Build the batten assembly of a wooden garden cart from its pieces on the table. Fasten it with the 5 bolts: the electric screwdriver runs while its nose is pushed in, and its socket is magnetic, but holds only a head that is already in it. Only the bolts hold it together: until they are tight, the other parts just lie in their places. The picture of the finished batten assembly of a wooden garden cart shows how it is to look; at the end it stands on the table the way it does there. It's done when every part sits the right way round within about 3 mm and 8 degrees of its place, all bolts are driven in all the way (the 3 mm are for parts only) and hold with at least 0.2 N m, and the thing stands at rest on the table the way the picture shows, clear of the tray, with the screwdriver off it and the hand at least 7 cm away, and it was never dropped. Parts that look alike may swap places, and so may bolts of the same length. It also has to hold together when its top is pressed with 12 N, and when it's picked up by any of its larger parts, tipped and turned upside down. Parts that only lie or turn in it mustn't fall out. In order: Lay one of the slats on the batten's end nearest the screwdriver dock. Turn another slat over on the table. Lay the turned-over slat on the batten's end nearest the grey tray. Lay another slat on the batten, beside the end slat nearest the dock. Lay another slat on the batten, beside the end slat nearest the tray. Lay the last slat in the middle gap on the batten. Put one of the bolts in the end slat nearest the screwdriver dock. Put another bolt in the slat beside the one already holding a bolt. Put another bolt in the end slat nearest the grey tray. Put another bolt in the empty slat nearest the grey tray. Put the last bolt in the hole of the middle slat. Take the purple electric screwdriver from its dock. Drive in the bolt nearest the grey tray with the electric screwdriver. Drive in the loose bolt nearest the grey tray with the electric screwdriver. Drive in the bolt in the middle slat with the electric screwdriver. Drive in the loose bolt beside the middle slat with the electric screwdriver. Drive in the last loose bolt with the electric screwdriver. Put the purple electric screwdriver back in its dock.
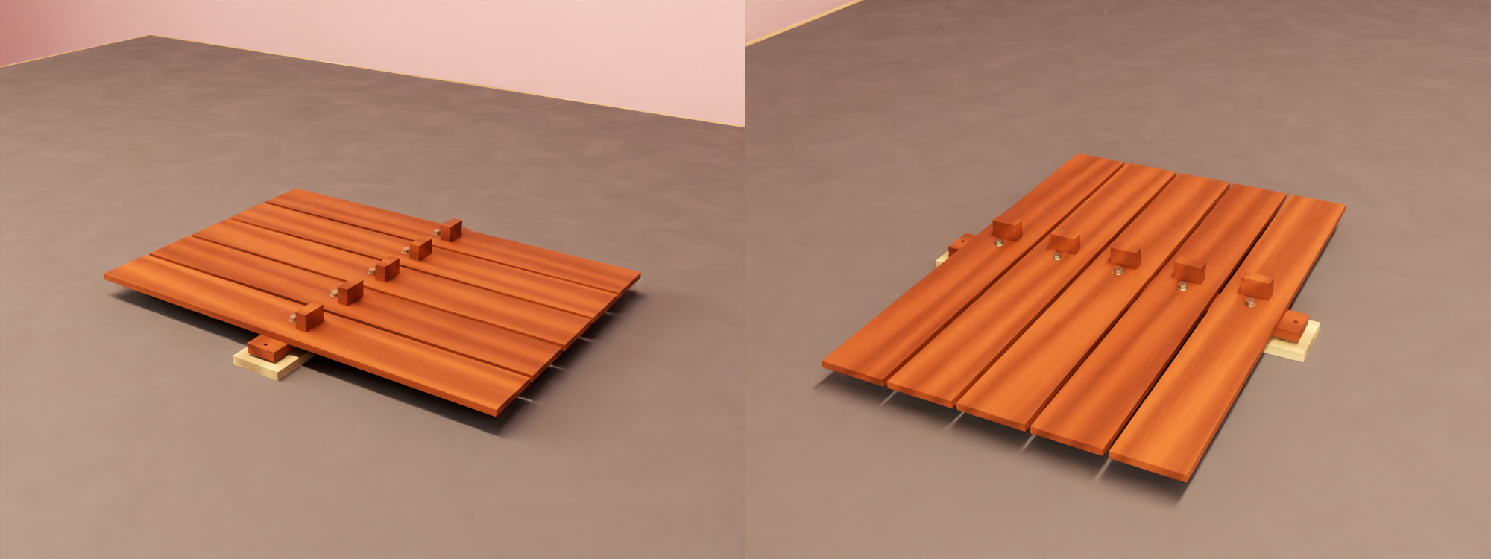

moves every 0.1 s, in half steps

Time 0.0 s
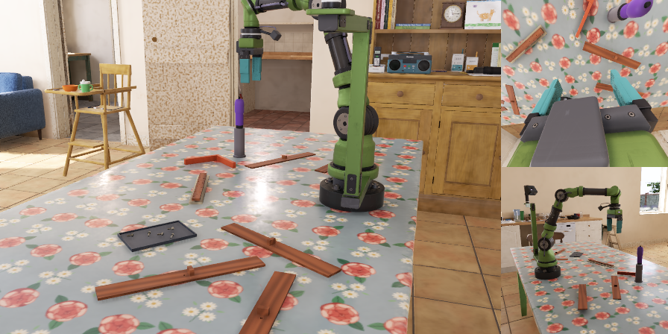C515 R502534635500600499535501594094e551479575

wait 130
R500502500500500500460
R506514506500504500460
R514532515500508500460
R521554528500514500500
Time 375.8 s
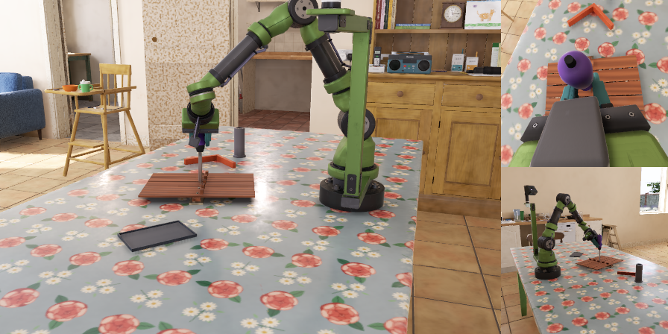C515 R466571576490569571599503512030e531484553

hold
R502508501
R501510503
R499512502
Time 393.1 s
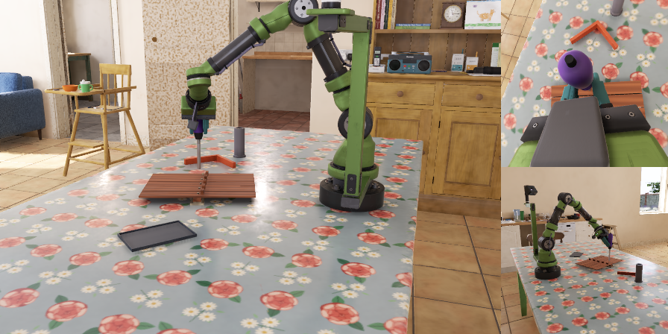C515 R462567598491572569599501511030e533483560

hold
hold
hold
hold
R501498498502500501500
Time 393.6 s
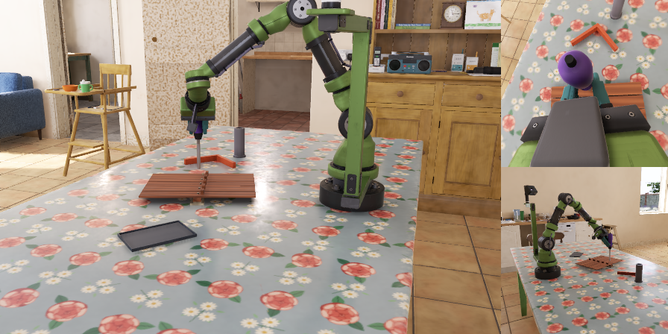C515 R462567598491571570599501512030e532483560

hold
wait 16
R500500500
R504502501
R508502501
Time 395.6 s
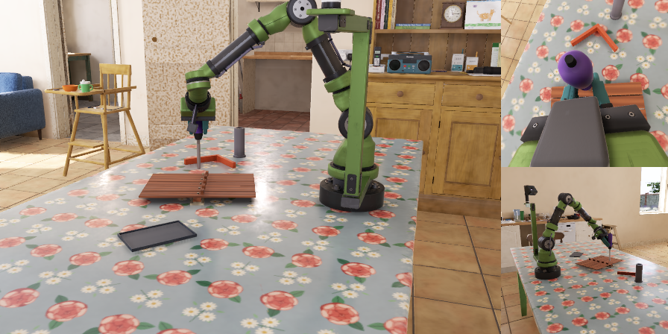C515 R463567598491570571599501512030e532483560

R511502499
R509504499498500499500e504498508
R508506501
R508508502
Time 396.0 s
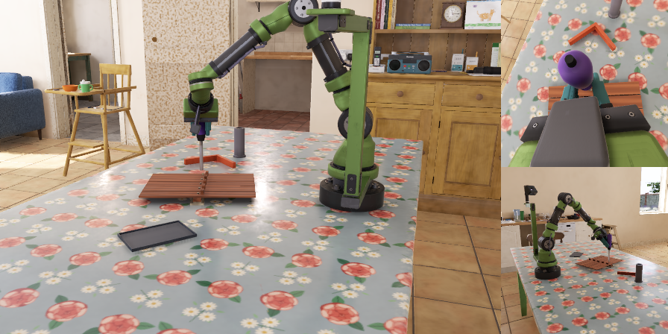C515 R465568598491571570599501511030e533483561

R504508499
R503508499
hold
R500502500
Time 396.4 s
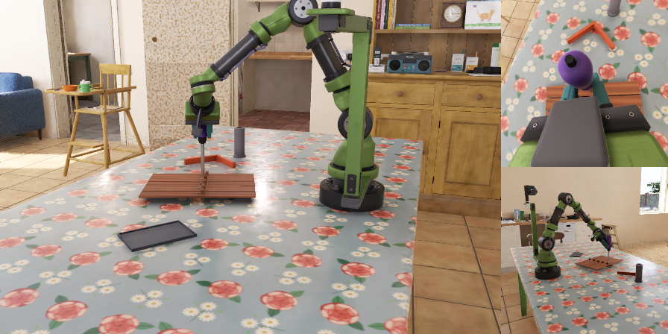C515 R465570598491571570599501511030e533483561

R500502500
R500504500
R501504498
R502506501
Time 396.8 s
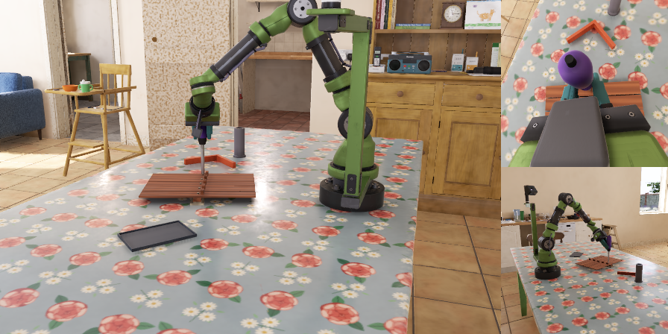C515 R465571598491571570599501512030e533483561

R500504500
hold
R500506500
R500508500
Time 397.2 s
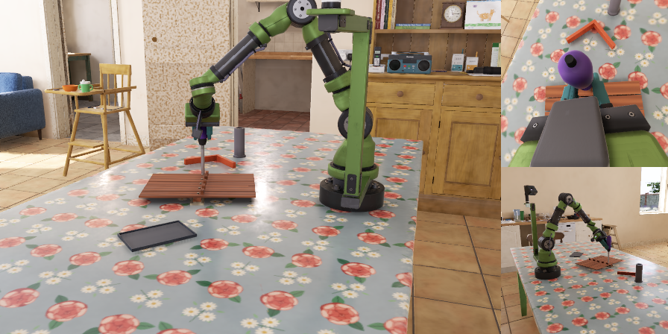C515 R465571598491571570599501512030e532484561

R500508500
R500510500
hold
R500510500
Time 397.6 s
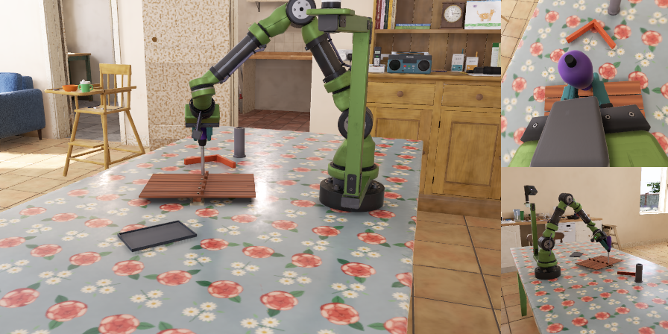C515 R465572598491571570599501512030e532484561

R500510500
R500510500
R499510502
R499510502
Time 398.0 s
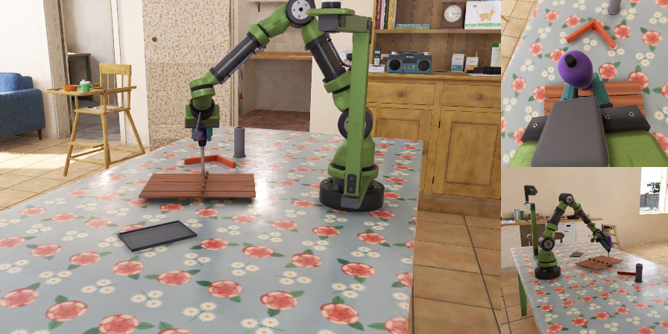C515 R465572598492571570599500512030e532484561

R499510502
hold
R502510501
hold
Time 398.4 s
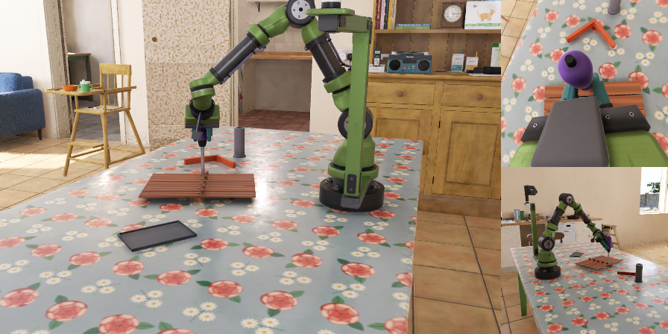C515 R465572598491571570599501512030e532484561

R499510502
R499510502
R499512502
hold
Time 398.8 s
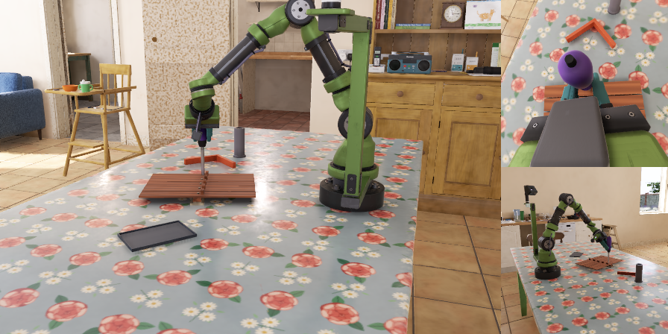C515 R465572598492571570599500512030e531484561

hold
hold
R501512503
R502514501
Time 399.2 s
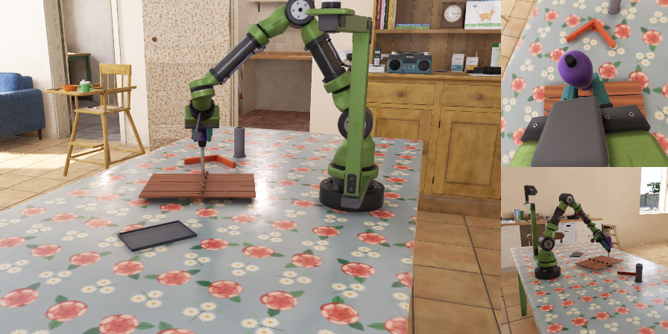C515 R465572598491571570599501512030e531484561

hold
hold
R499514502
hold
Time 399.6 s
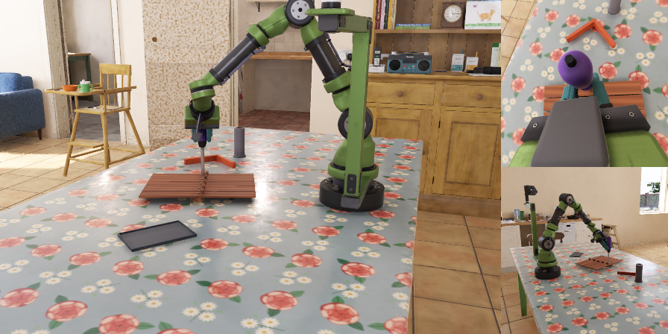C515 R465573598492571570599500512030e531484561

hold
R501514503
R501516503
hold
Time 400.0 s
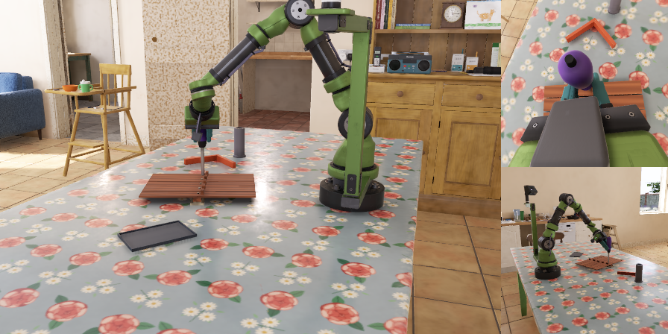C515 R465573598491571570599500512030e531484561

hold
hold
hold
hold
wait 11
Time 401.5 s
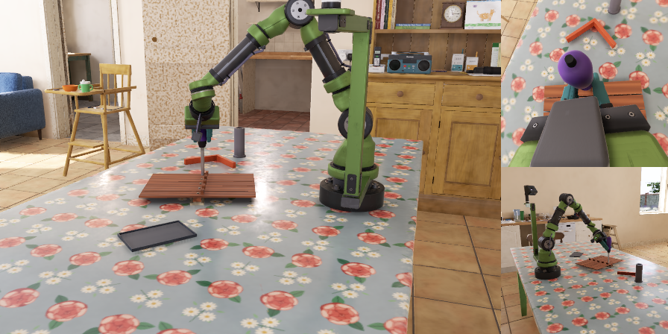C515 R465573598491570570599501512030e531484561

hold
hold
hold
hold
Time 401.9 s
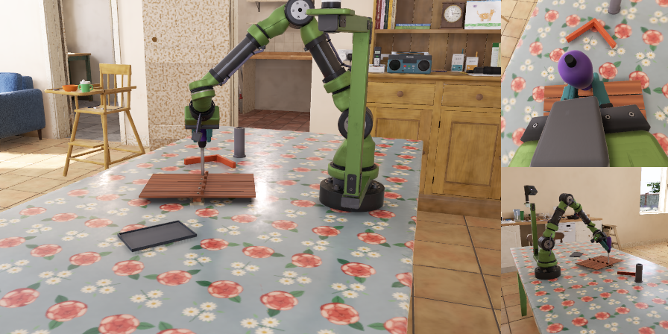C515 R465573598491570570599501512030e531484561

hold
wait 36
R501508504
R499498508494500500500
R498492518484500499500
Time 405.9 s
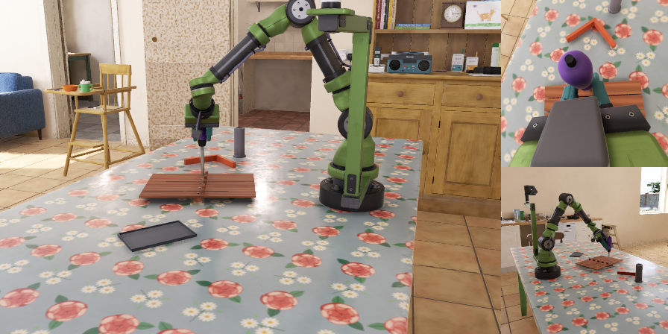C515 R465572599491572569599501512030e532484561

R499498529473500500500
R499502535466500500500
R499504535465500499500
R500506534466500500500
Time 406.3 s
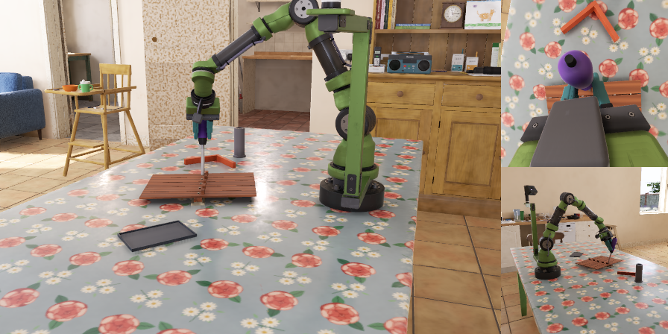C515 R465573606492588547599503511030e536483568

R502506532468500500500
R500502525474500502500
R500492515483500501500
R501480503498500499500
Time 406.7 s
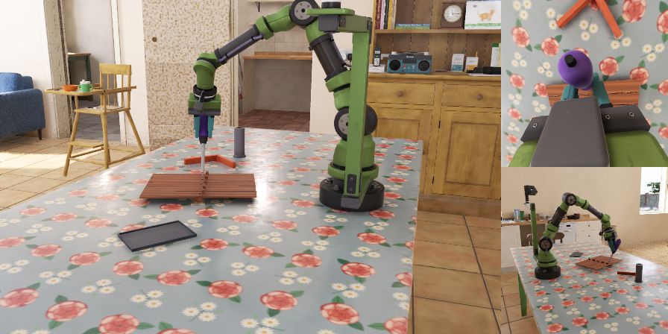C515 R465573610492594532599505511030e537484575

R502468492517500499500
R507452483538502499500
R515434480557502499500
R521424500559508500500
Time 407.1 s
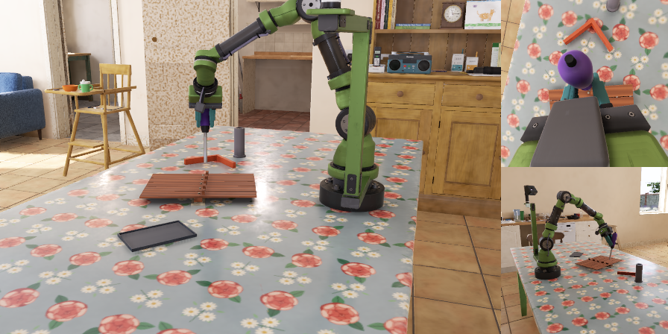C515 R467562607492580559599502511030e540481566

R525426540542516501500
R531440573523522499500
R534452591509524499500
R537464596503524499500
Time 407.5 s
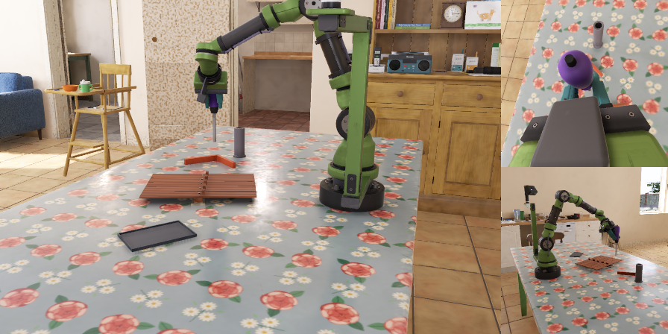C515 R474550623504571571600500494030e542480564

R536472598500524500500
R537482596500524500500e490512537
R537494596500524500500
R534500599502524501500
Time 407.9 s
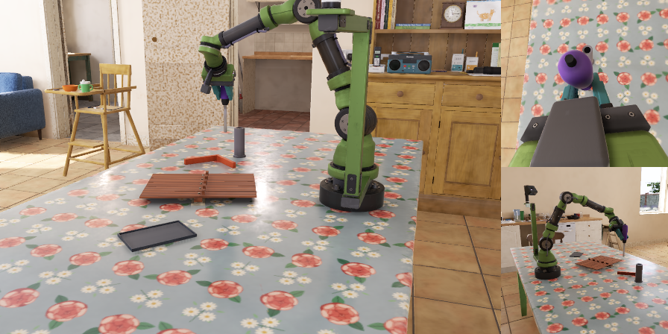C515 R482547644516571568597500477030e540482571

R532502603502524501500
R533500601502524501500
R532498596502522501500
R530496585502520501500
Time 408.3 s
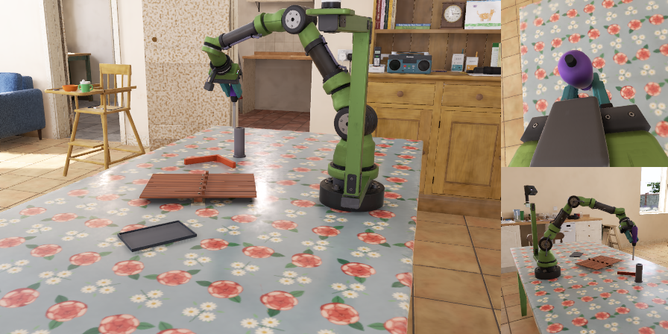C515 R488547665528571565592501460030e534488581

R526496569500516500500
R520496550500512500500
R514496536502508501500
R508498521502506501500
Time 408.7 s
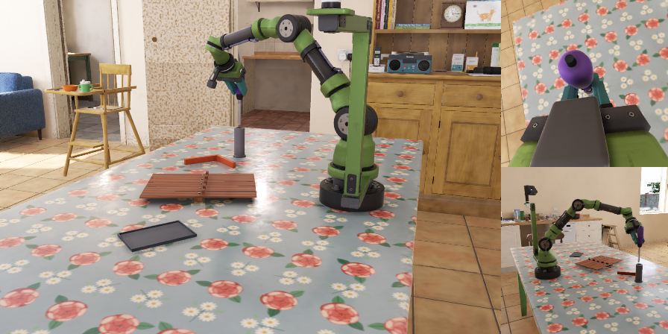C515 R492547675533571562588501452030e531494587

R501498509
hold
hold
R500498500
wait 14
R500508500
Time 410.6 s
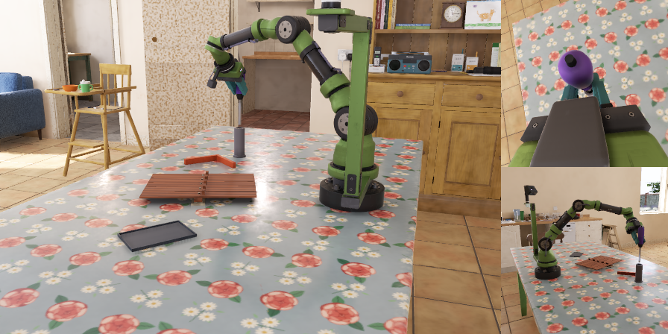C515 R492547676533571562588501452030e530494588

R501520498
R501530498
R499532497
R499542497
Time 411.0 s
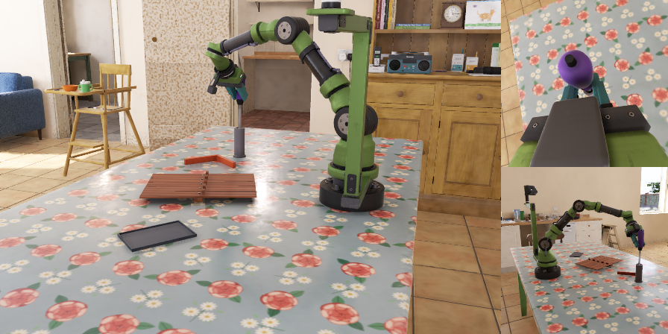C515 R493552675533571562588501452030e530495588

R498552499
R498558499e495514515
R499554497
R499544496
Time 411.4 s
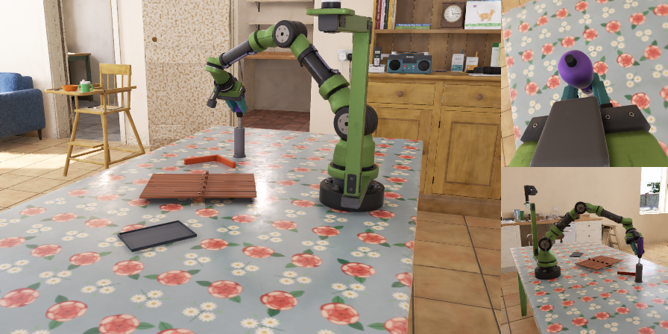C515 R492564675533571562588501452030e528498591

R499530497
R500520500
R502516501
R502516501
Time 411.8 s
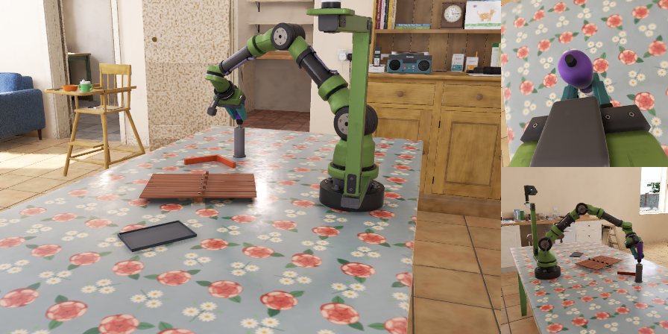C515 R492570675533571562588501452030e527499592

R502514501
R502514501
R502512501
R501514498
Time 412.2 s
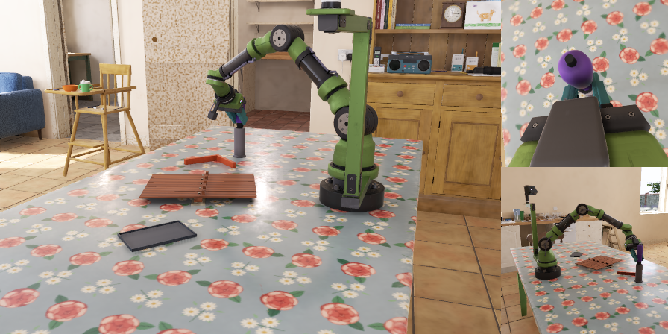C515 R493573675533571562588501452030e527500592

R501516498
hold
R505508497
hold
hold
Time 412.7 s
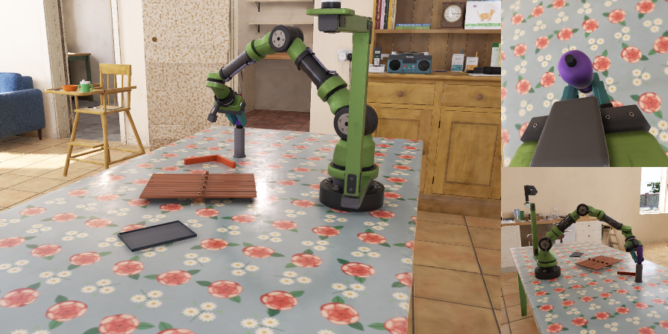C515 R492575675532570563588502453030e526501592

hold
hold
R505506497497502497537
hold
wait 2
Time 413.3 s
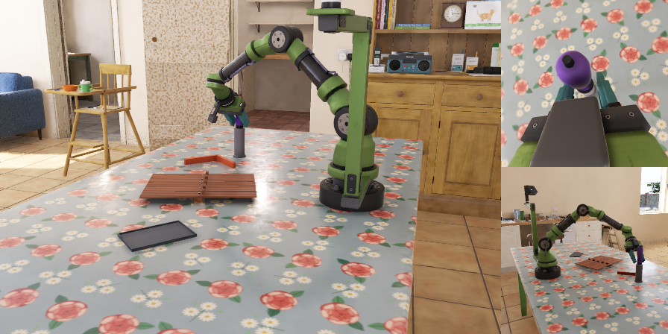C515 R493575675534571562588501452052e526501593

hold
hold
hold
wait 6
R497492497
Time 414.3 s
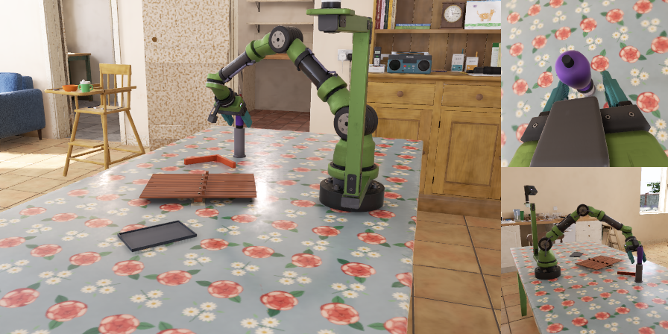C515 R493575675534571562588500452067e526501593

R492480487
R483466474
R477456459
R477450455
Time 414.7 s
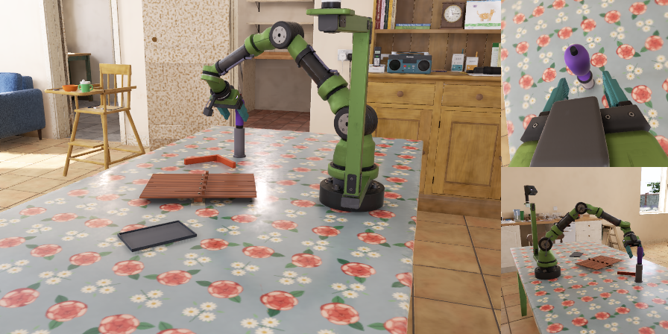C515 R489567668534571562588500452067e526498589

R481454460
R485464468500500500500
R486474477
R492486487
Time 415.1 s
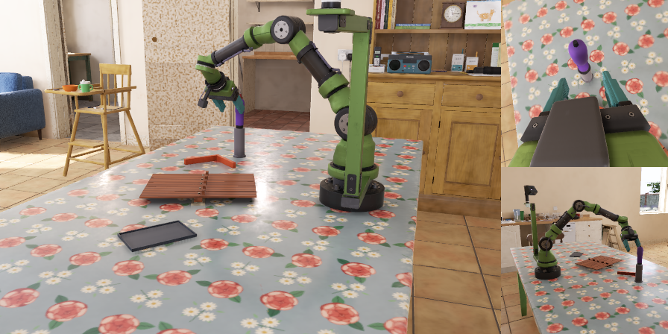C515 R486561662534571562588501452067e527495584

R495494494
hold
hold
hold
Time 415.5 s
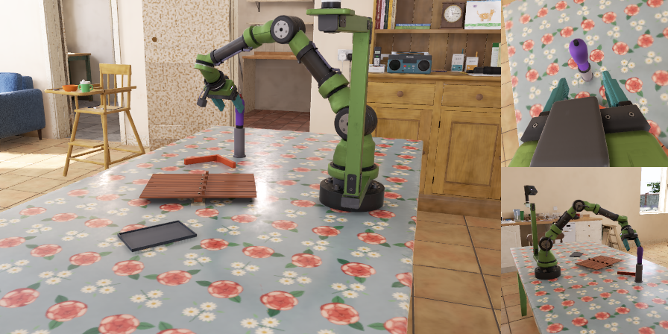C515 R485560662534571562588501452067e526495584

hold
hold
hold
hold
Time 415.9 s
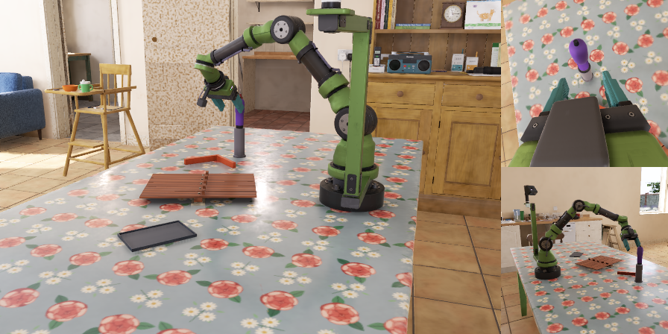C515 R485560662534571562588501452067e526495584

done
